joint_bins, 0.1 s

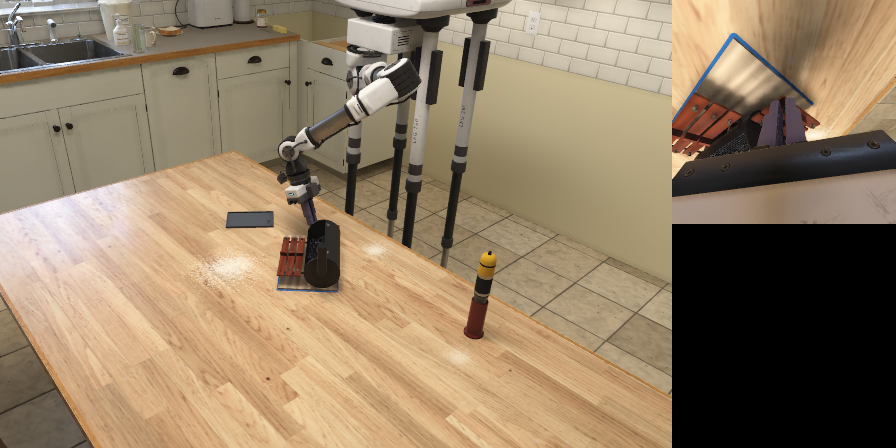R joints -65 108 121 118 95 72 22, 621 185 62, -10 32 -94, -95 -30 0, 6. Torso joints 664. Base. Camera 1571 1298 891, -60 -63 -50, -74 67 4

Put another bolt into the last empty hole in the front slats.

128 128 128 128 128 128 128 26 128 128 128 128
